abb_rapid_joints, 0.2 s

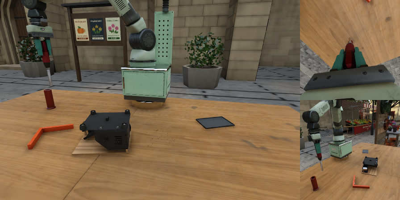R joints 38 33 -34 93 21 61 31, 233 -475 318, 0 1 -100, 94 -35 0, 30. Camera 934 229 353, -92 -21 -32, -22 97 0
MoveAbsJ [38.3,32.7,-34.5,93.4,20.7,60.7,31.2], vmax, fine, tool0;
g_MoveTo 30.1;

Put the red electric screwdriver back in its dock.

MoveAbsJ [44.8,37.1,-33.5,86.8,22.2,62.6,26.5], vmax, fine, tool0;
g_MoveTo 0.2;
